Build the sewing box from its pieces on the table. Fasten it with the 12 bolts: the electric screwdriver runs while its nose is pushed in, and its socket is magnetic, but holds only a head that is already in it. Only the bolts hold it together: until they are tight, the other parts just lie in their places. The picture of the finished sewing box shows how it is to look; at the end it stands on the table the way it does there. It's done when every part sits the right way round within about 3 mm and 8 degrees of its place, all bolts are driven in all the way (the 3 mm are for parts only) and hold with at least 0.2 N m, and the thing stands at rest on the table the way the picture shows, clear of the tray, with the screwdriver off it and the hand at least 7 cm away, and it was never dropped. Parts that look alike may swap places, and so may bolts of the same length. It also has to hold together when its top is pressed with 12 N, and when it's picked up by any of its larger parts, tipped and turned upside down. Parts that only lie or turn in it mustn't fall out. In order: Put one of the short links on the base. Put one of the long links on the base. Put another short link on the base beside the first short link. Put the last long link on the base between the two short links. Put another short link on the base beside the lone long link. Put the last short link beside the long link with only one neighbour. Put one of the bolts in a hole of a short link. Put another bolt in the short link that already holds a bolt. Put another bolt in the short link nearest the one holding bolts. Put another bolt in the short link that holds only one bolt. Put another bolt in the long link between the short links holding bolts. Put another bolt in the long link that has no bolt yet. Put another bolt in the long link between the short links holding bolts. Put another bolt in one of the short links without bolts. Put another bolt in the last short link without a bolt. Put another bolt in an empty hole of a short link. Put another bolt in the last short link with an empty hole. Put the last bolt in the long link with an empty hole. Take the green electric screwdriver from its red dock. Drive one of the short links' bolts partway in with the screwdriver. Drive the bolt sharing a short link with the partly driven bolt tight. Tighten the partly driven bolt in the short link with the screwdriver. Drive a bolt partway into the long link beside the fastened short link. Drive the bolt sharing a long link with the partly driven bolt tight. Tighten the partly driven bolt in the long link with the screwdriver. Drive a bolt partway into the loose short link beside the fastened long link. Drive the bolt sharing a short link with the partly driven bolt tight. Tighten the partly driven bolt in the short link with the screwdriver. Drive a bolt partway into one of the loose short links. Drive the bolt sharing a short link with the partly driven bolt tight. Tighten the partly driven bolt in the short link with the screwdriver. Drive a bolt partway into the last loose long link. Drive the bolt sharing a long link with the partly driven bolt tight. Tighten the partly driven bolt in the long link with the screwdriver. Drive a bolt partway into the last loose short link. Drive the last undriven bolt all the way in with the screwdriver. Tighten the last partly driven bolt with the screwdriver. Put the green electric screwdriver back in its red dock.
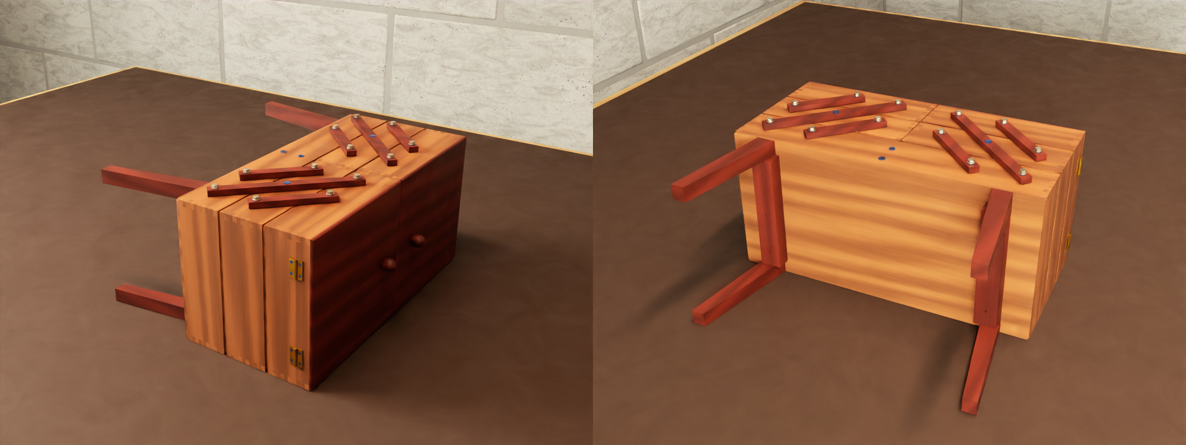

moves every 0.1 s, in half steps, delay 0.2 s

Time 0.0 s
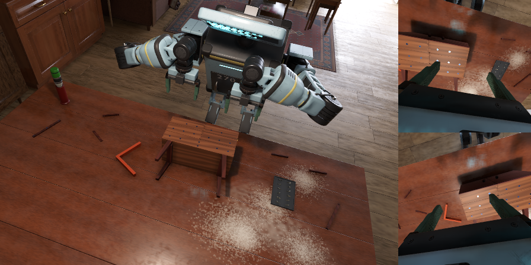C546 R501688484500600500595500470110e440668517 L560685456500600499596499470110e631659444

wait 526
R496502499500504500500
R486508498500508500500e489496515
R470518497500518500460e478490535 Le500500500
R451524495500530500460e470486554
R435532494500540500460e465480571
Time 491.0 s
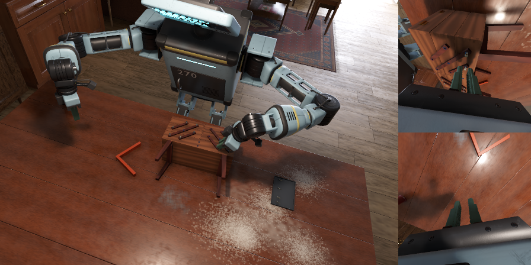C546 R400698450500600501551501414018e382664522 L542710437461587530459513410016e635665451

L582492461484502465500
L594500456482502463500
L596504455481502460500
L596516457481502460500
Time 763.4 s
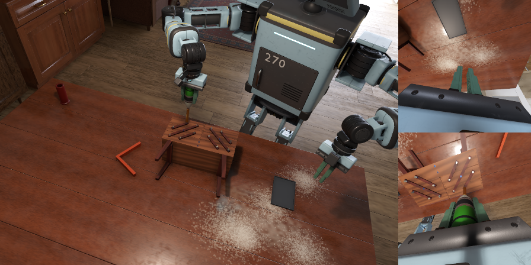C546 R508684470500600501405499531037e486635543 L624694391475594476568499427012e713630411

hold
hold
hold
hold
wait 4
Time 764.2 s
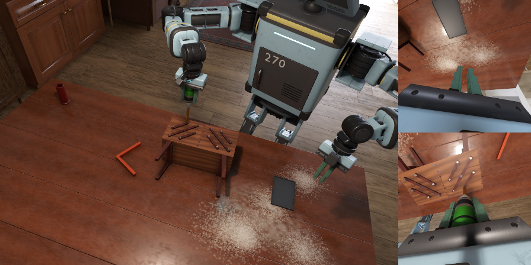C546 R508684470499600501404499529037e486635543 L624694391475594476568499427012e713630411

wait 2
R500502500
R500504500
R500506500
R500508500
R500508500
hold
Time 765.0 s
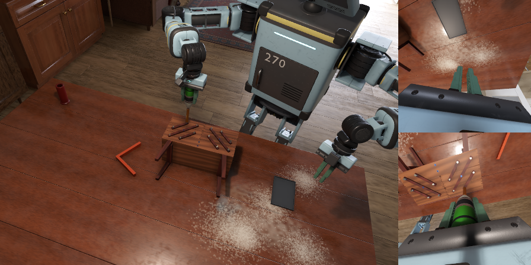C546 R508684470499600501404499529037e486635543 L624694391475594476568499427012e713630411

R500506500
hold
hold
R500506500
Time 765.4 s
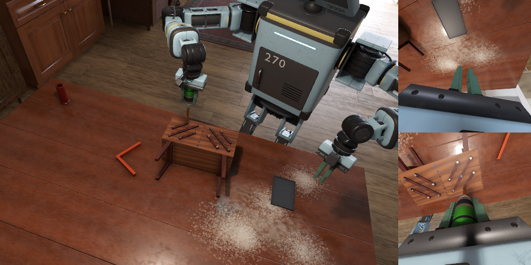C546 R508684470499600501404499529037e486635543 L624694391475594476568499427012e713630411

hold
R500508500
hold
R498506499
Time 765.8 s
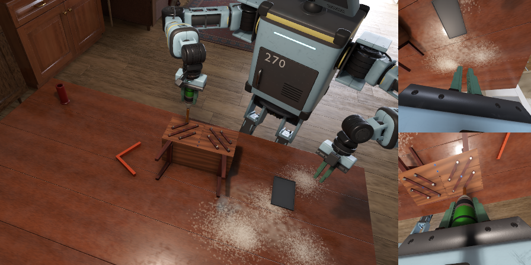C546 R508684470499600501404499529037e486636543 L624694391475594476568499427012e713630411

hold
hold
hold
hold
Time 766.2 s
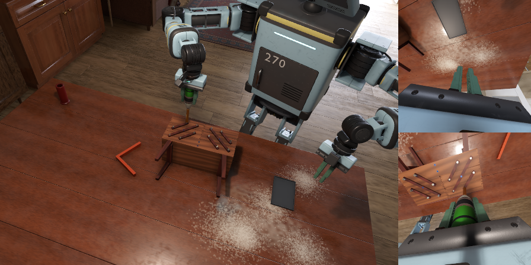C546 R508685470500600501404500529037e486636543 L624694391475594476568499427012e713630411

R500504500
R500500500
R500496500
hold
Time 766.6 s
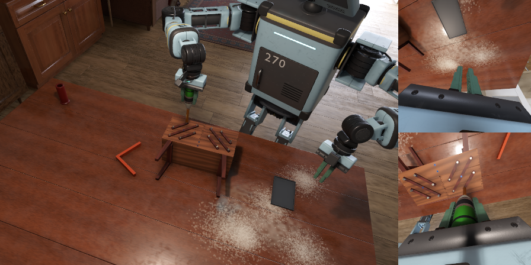C546 R508684470500600501404499529037e486636543 L624694391475594476568499427012e713630411

hold
hold
hold
hold
